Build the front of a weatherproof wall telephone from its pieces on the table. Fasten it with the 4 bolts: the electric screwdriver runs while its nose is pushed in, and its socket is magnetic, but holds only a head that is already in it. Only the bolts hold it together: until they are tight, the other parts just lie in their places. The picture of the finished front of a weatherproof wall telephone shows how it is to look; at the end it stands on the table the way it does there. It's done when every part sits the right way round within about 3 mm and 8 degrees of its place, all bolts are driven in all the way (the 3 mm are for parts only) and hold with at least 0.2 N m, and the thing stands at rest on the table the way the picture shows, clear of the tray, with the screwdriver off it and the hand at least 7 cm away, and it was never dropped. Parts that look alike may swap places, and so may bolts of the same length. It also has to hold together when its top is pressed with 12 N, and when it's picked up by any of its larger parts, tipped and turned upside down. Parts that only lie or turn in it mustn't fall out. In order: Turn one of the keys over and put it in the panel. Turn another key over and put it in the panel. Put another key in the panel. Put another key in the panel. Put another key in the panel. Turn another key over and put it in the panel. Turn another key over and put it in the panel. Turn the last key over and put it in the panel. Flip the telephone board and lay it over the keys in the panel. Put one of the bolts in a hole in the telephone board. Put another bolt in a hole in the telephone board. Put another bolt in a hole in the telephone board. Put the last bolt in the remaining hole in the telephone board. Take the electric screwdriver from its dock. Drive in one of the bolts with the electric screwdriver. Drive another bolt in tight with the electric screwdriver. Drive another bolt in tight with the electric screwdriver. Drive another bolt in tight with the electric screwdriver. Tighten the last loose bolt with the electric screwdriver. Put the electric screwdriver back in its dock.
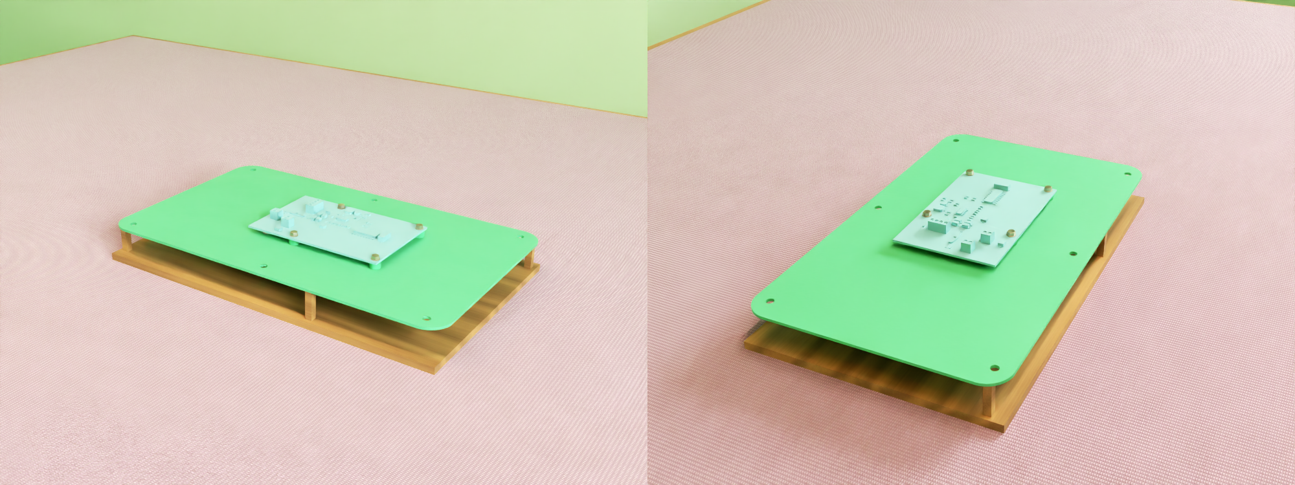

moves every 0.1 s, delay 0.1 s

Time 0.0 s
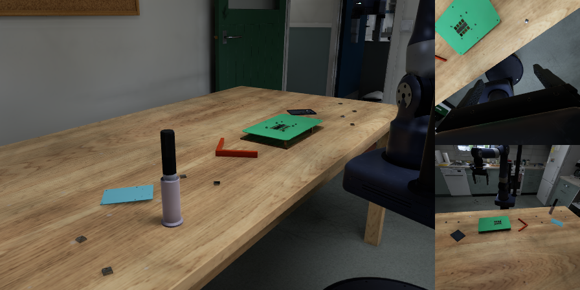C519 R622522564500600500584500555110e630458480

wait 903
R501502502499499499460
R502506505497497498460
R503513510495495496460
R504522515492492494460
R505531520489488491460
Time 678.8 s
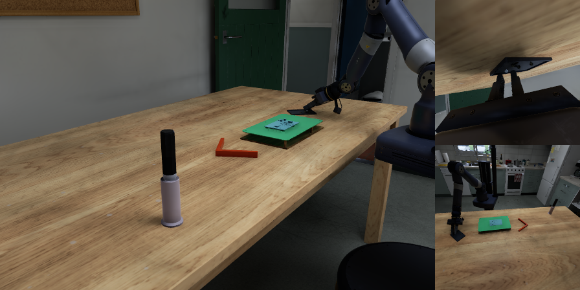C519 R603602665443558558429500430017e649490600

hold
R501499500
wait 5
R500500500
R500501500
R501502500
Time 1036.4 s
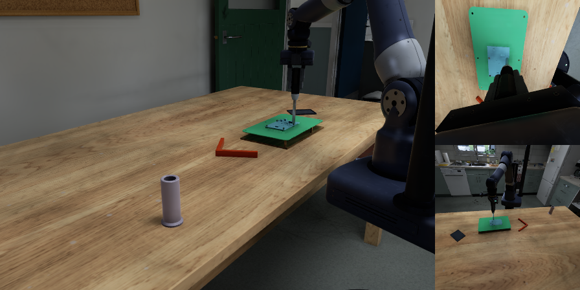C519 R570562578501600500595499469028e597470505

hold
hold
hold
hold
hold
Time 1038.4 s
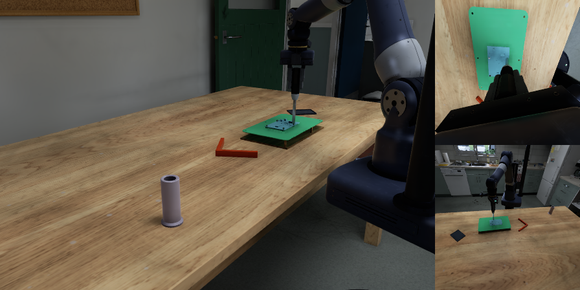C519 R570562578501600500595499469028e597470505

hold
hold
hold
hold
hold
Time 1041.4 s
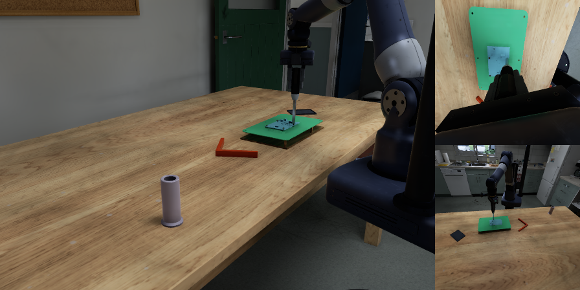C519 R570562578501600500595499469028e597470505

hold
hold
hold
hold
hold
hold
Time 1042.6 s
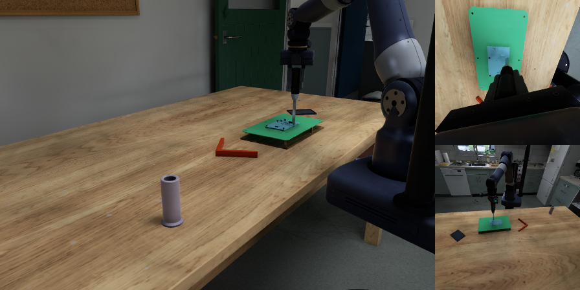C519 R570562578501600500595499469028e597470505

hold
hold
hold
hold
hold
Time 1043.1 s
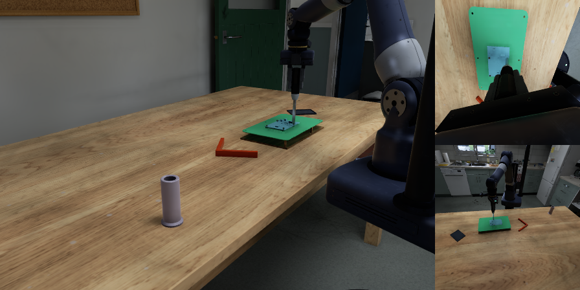C519 R570562578501600500595499469028e597470505

hold
hold
hold
hold
hold
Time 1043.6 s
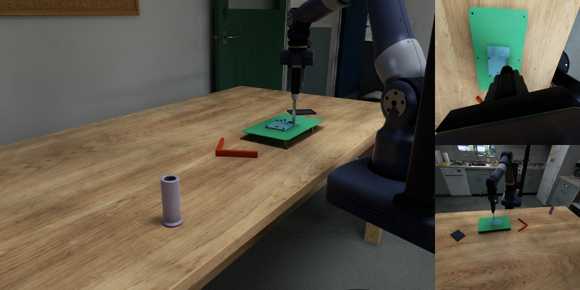C519 R570562578501600500595499469028e597470505

hold
hold
hold
hold
hold
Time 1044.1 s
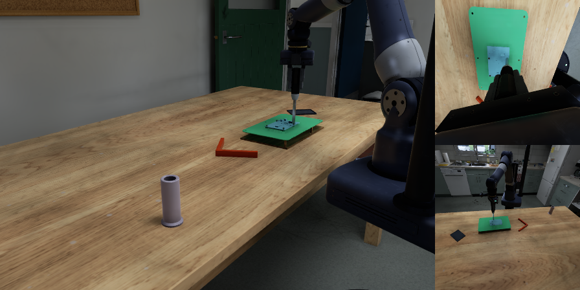C519 R570562578501600500595499469028e597470505

hold
hold
R500498500
R500497499
hold
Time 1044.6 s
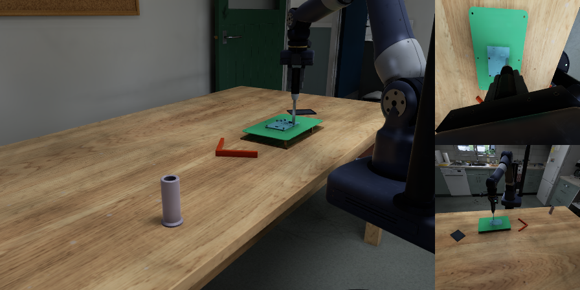C519 R569562578501600500595499469028e597470505

R501497499
R501496499
R501493500
R501490501
R501489501
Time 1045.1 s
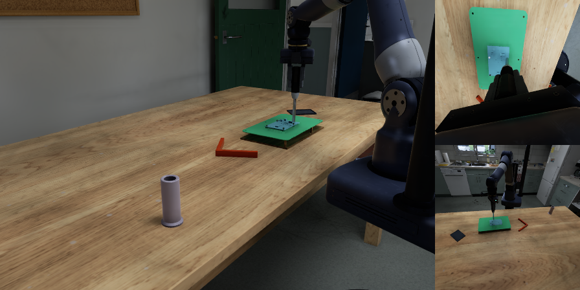C519 R569560578501600500595499469028e598470504

R501491501
R501494500
R501497500
hold
hold
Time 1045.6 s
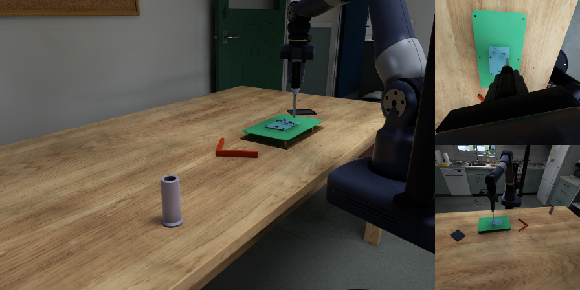C519 R570557578501600500595499469028e598469503

hold
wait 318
R501499498501500500500
R500500496503500499500
R499501493504500499500
R499502491505500499500
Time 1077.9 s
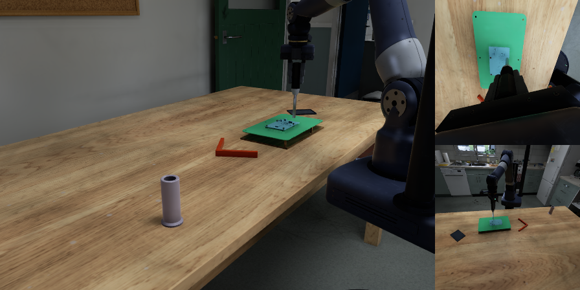C519 R569558577502600504595499469028e598468501

R499503491506500499500
R498503491506500499500
R498503491506500499500
R499503491506500499500
R499502492505500499500
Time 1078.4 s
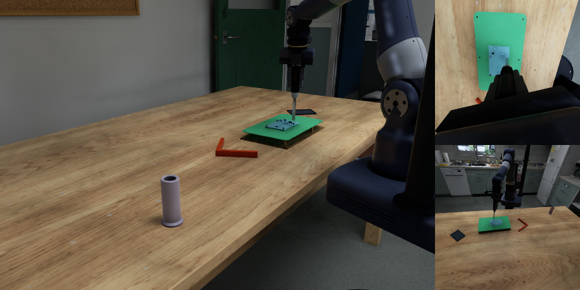C519 R568560573504599514595501469028e598466496

R500502494504500499500
R500501496
R500500498501500500500
hold
R500500500
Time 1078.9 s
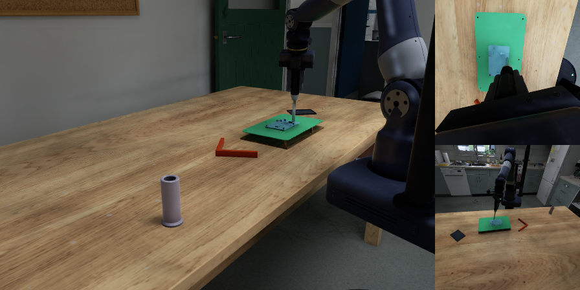C519 R568561570505598519595501469028e599464492

hold
R501500500
R501499500501500500500
hold
hold
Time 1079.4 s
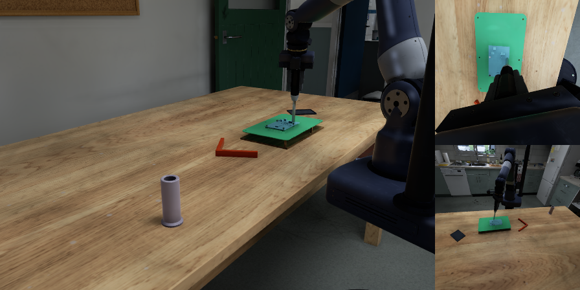C519 R568562571505598520595501469028e598464492

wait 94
R501499499
R501500499
R501501499
R501502500
R501502500
R501501500
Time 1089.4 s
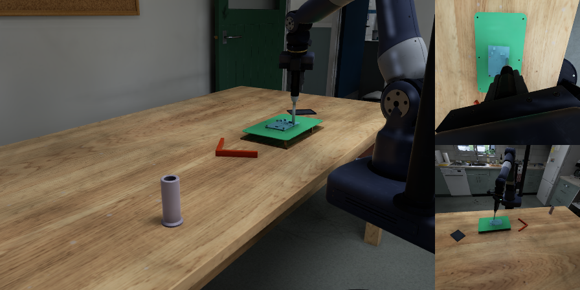C519 R568563571505598520595501469028e598464492

R501501500
R501499500
hold
hold
hold
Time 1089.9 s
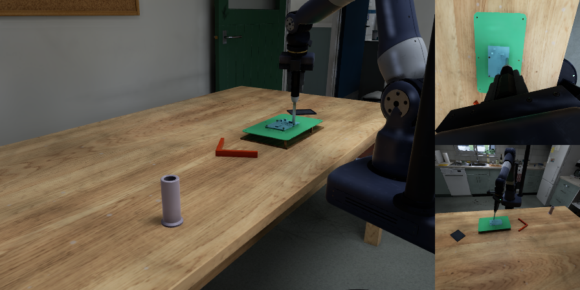C519 R568563571505598520595501469028e598465493

hold
hold
hold
hold
hold
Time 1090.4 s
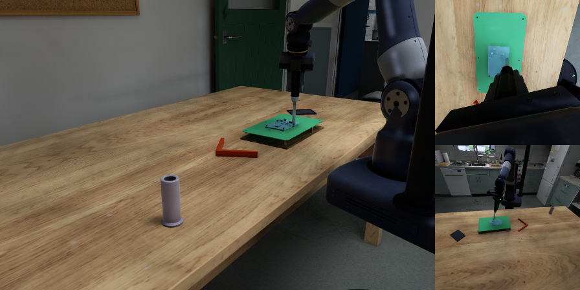C519 R568563571505598520595501469028e598465493

hold
hold
R500499500
hold
hold
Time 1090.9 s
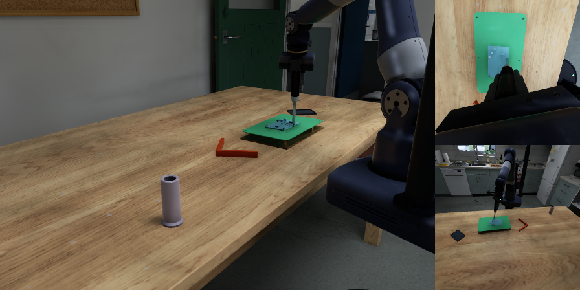C519 R568563571505598520595501469028e598465493

R502499500
R502500500
R501500499
hold
R500500499
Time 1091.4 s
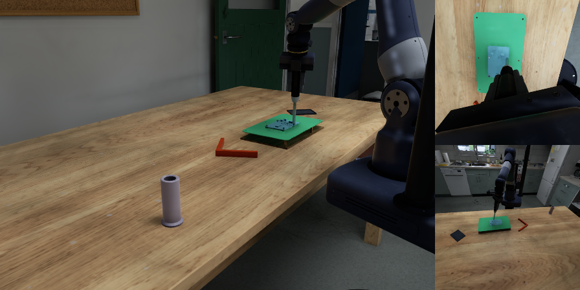C519 R568563571505598520595501469028e598464493

R499500499
R499499500
R499499501
R500499502
R501499501
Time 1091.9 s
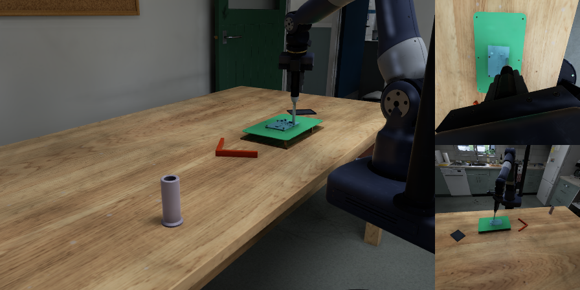C519 R568563571506598519595501469028e598465493

R502500500
hold
R501499499
R500499499
hold
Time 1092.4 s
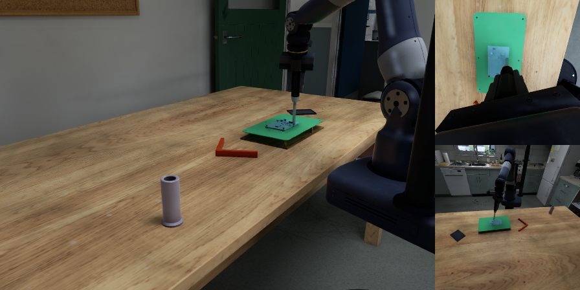C519 R568563571505598520595501469028e598464493

hold
hold
hold
hold
hold
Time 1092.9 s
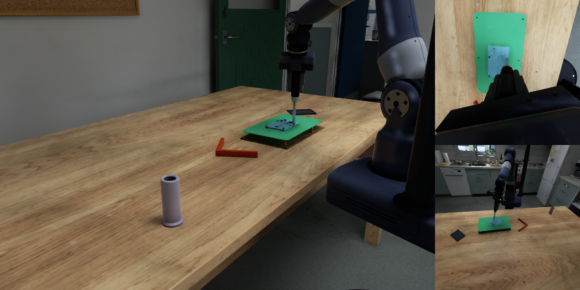C519 R568563571505598520595501469028e598464493

hold
R501499503497500501500
R502498508493500502500
R502498512491500502500
R502499512491500502500
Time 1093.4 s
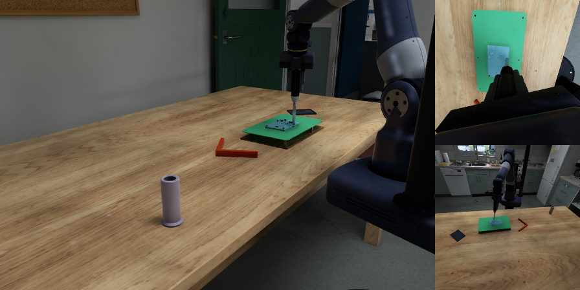C519 R569562574504599510595500468028e598467498

R502500510493500502500
R502500508495500502500
R502500506497500502500
R501500504498500501500
R500500503
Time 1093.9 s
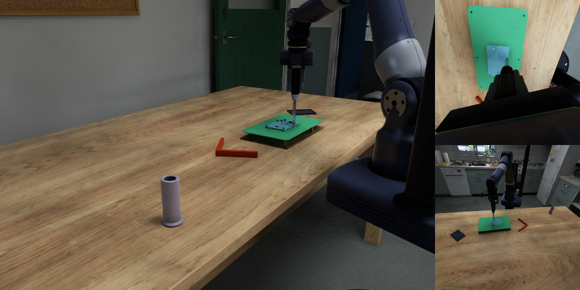C519 R570562577501600499595499468028e597470505

R500500501
hold
hold
hold
hold
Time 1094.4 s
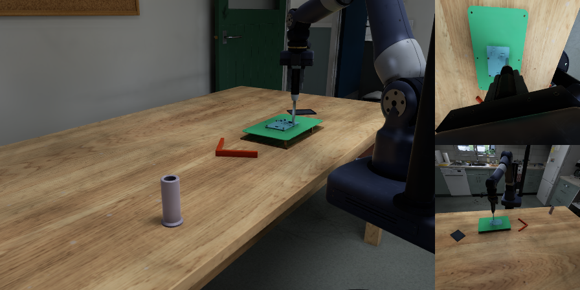C519 R569563578501600499595499468028e597470505

hold
hold
hold
hold
hold
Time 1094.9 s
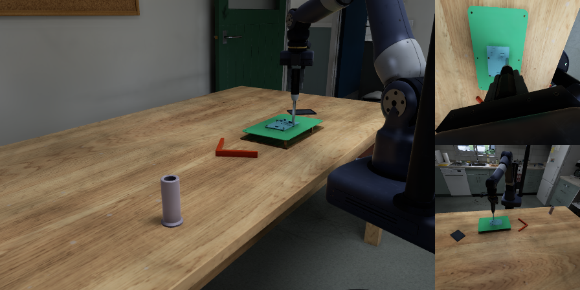C519 R569563578501600499595499468028e597470505

hold
hold
hold
hold
hold
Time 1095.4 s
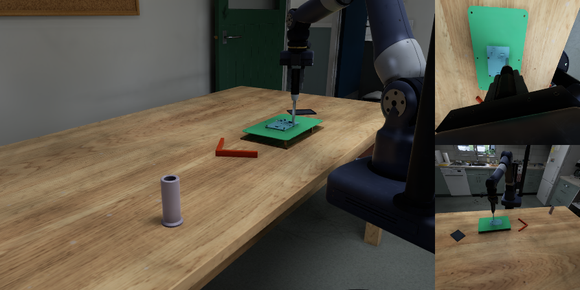C519 R569563578501600499595499468028e597470505

hold
hold
hold
hold
hold
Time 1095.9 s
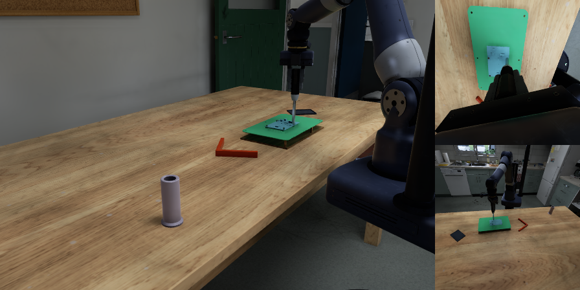C519 R569563578501600499595499468028e597470505

hold
hold
hold
hold
hold
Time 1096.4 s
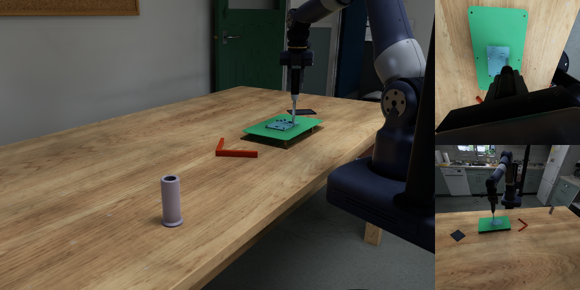C519 R569563578501600499595499468028e597470505

hold
hold
hold
hold
hold
